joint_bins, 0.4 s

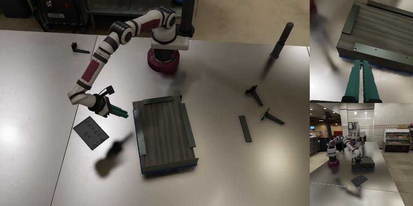R joints 33 62 58 -12 113 -9, 407 -142 105, -18 61 -77, 92 37 8, 6. Camera 981 36 1108, -54 -5 -84, -8 100 0

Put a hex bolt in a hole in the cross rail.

132 144 114 136 179 121 0
